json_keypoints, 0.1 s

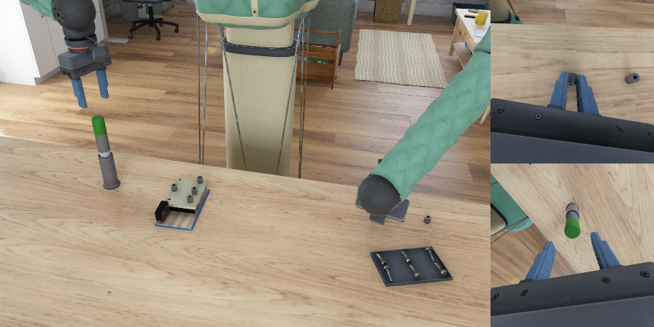R 557 -267 265, 0 0 -100, 94 -34 0, 56. L 512 464 19, -68 18 -71, 26 97 -1, 15. Base. Camera 1413 334 721, -81 -20 -55, -24 97 0
{"right": {"points": [557.6, -267.0, 385.4, 521.7, -253.9, 265.5, 592.9, -279.8, 265.3]}, "left": {"points": [593.9, 442.5, 104.3, 516.9, 480.6, 18.8, 507.9, 446.9, 19.0]}, "base": [0.0, 0.0, 0.000]}

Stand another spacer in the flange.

{"right": {"points": [557.3, -266.7, 385.7, 521.5, -253.7, 265.7, 592.6, -279.6, 265.6]}, "left": {"points": [593.7, 440.7, 101.3, 515.4, 476.4, 16.4, 507.9, 448.5, 16.4]}}
